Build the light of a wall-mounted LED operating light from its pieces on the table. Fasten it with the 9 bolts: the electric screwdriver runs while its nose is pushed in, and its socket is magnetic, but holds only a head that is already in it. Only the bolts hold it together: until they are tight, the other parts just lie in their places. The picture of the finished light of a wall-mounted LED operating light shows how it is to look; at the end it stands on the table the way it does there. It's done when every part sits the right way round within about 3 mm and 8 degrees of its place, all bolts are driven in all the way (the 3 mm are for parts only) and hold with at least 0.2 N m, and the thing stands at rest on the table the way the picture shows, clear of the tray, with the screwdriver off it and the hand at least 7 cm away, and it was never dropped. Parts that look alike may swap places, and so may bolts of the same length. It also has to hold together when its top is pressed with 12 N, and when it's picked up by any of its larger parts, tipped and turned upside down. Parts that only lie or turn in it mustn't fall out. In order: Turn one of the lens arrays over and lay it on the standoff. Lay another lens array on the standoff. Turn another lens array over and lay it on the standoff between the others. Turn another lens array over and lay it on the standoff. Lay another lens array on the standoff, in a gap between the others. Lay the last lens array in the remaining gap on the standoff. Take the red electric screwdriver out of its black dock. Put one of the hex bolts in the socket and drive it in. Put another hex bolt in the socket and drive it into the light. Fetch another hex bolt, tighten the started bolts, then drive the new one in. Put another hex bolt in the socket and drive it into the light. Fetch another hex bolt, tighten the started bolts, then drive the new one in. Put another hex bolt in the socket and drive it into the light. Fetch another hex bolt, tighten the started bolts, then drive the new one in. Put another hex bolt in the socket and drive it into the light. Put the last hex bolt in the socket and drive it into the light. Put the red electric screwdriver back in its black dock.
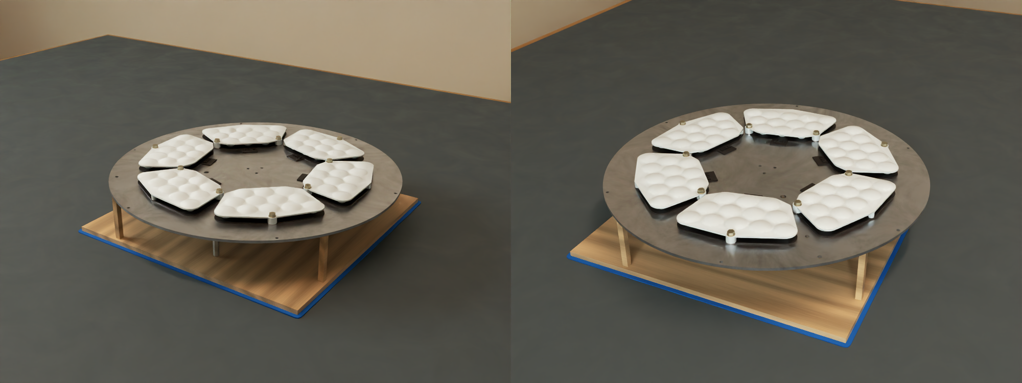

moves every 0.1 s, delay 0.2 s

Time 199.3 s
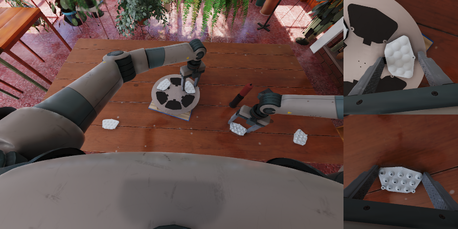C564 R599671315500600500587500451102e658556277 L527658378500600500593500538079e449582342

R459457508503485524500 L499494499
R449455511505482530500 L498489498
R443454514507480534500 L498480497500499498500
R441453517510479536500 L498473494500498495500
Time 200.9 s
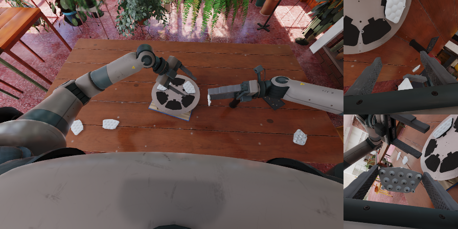C564 R539612333403522505522590537102e658566272 L523625352576564498548445568089e396603321

R489488503 L492460463484495462500
L499467470486496468500
L509476479490498477500
R500499499500500501500 L516484486494499485500
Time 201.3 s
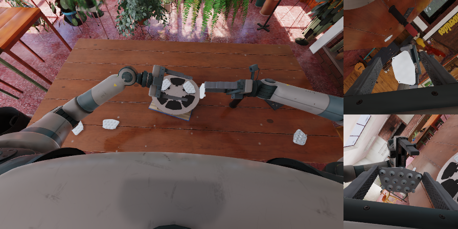C564 R532604336400502505504587549102e655575275 L520612340596528496520443580089e384616298

L517492493497500491500
L513496496
L508498498
hold
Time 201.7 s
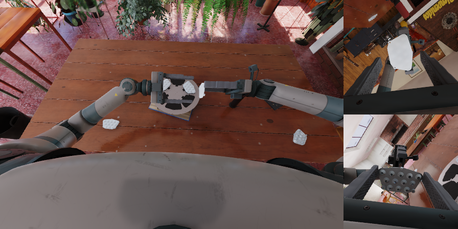C564 R531603336400500505502587550102e655575275 L523605333600503497504449586089e387625290

hold
hold
hold
hold
hold
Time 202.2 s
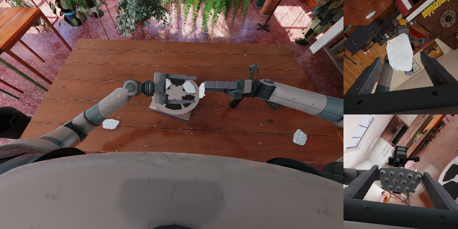C564 R531603336400500505502587549102e655576275 L525604333600501497503450586089e389626290

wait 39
L500499499
L503500499
L507500499500500501500
L513500498
L515499498
L515499498
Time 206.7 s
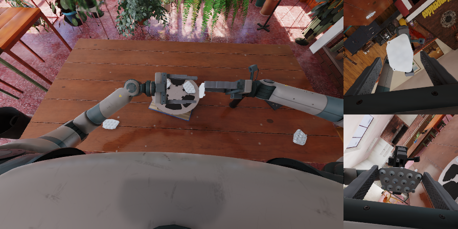C564 R531603336400500505502587549102e655576275 L526605333600501497503450586089e390626290

L512499499
L509499499499500500500
L505500499
L502499499
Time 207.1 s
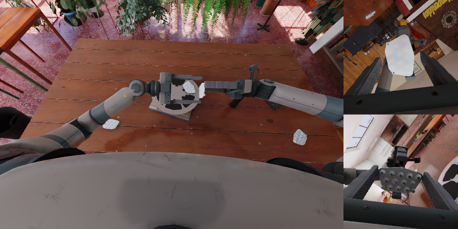C564 R531603336400500505502587549102e655576275 L531605333600502497504450587089e394627293

hold
hold
L499499499501500500460
L499499499501500500460
L499499499500500500460
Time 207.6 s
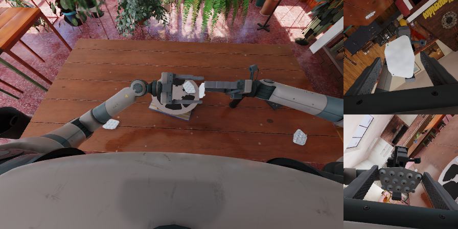C564 R531603336400500505502587549102e655576275 L533605333600502497504451587089e395627293

L499499499500500500490
L499499499500500500490
L499499499500500500490
hold
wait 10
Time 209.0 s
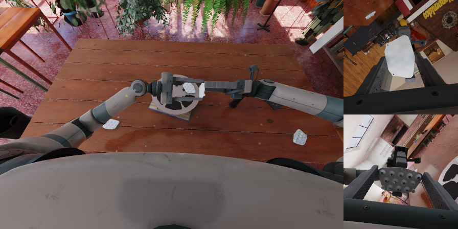C564 R531603336400499505502587549102e655576275 L533605333600502497504451587064e395627294

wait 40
R498499499501500500518
hold
hold
hold
hold
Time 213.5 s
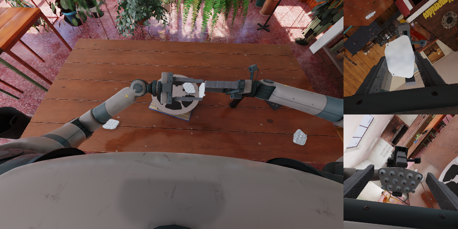C564 R531603336400499505502587550120e655576275 L533605333600502497504451587064e395627294

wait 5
R500499499
R503499498 L496499499
R507499498 L492499500
R517500497500500499500 L486502503500500502500
R527500495500500497500 L481505507499500505500
R539501493501500493500 L478513516497500513500
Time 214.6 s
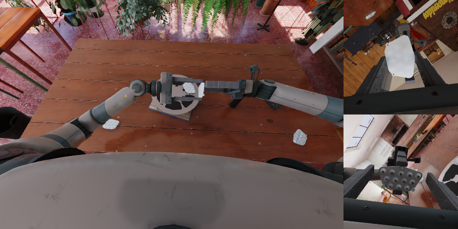C564 R532603336400499505502587550120e655575275 L532605333600502497504451587064e394627293

R548502490502500490500 L479520525495500521500
R557504487503499485500 L481529537494499529500
R563505483504499481500 L485535546493497535500
R566506482504499478500 L486540552492495540500
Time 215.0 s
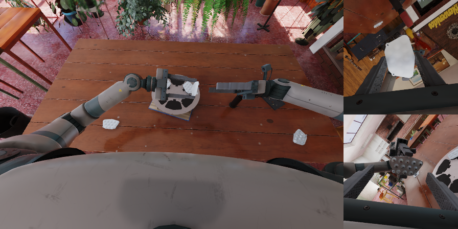C564 R543603335400505505507586551120e659569268 L526608337599513496509454588064e389621297

R568507481504498477508 L487541553492494542500
R568509481504498477500 L484540553493493542500
R569512482504497476500 L482539554494492542500
R569515482504497476500 L480537554496491542500
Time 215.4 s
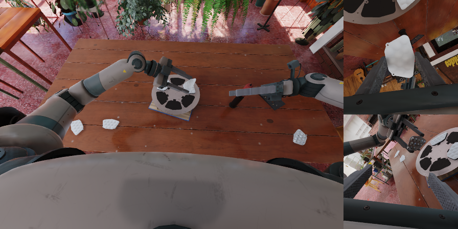C564 R567606329405530505528579555128e664556255 L521623355583556496524471593064e391606316

R569518482504497477500 L479536555496491542500
R568521481503497477500 L479535555498490542500
R568523481503496477500 L480534554498490542500
R569524482503496477500 L482533548500490538500
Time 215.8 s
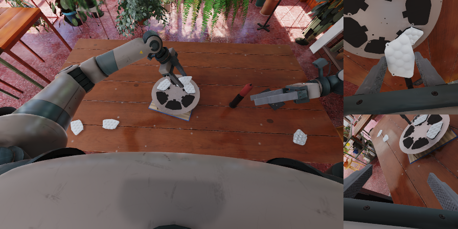C564 R587610324414551505544568559128e666548243 L516634370554584497525487596064e405591333

R570524482503495477500 L485532541501491533500
R570525482502495477500 L489530529502494524500
R570524482502495477500 L493528518502496516500
R569524482502496478500e499496488 L496522508
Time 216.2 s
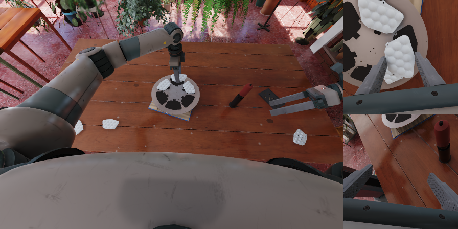C564 R612619317431573504558551564128e666543235 L509647389510599499516499599064e427579343

R568525482502495478500 L498517502
R565528482501495478500 L498510500
R563532482501495478500
R562536483501495479500
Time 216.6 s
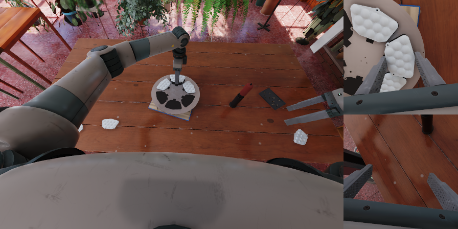C564 R635627312451587503564534568128e666539230 L508653392500600501513499599064e437579344

R562538484501495479500
R563538484500495479500
R563537484500495479500
R560537485500496481500
